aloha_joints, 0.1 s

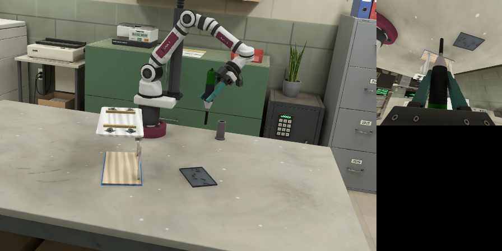R joints -77 28 92 -70 111 97, 206 283 258, 45 -54 -71, 75 67 -3, 35. Camera 1778 473 669, -94 -15 -32, -19 98 9
[-1.346, 0.481, 1.603, -1.219, 1.936, 1.701, 0.44]

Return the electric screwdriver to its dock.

[-1.445, 0.575, 1.524, -1.198, 1.982, 1.740, 0.32]
